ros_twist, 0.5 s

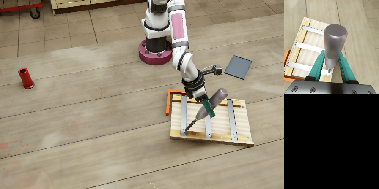R 512 41 911, 18 46 -87, 97 -22 9, 36. Camera 1045 -352 1668, -65 18 -74, 26 97 0

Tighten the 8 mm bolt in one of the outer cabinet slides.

twist: {linear: {x: 0.005, y: 0.007, z: -0.007}, angular: {x: 0.01, y: 0.00, z: -0.01}}
gripper: {position: 0.000}
